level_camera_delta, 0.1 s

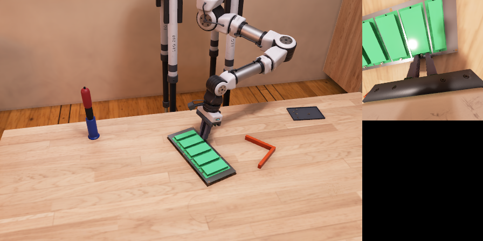R 96 860 1076, -19 98 -11, -49 1 87, 16. Base. Camera 894, 0 59 81, 100 0 0

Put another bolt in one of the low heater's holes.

R499472499500500500500 B500500500
